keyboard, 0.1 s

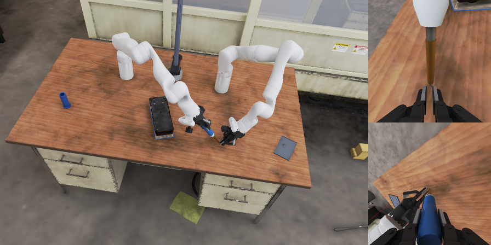R 172 1183 907, 50 86 7, -74 39 56, 30. L 300 1343 923, -51 86 -6, -12 0 99, 10. Camera 2151, 4 79 62, 100 -5 0

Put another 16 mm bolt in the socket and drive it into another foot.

R> a10 r11 w6 k1 q2 x30 L> d15 r4 w1 i1 q1 l1
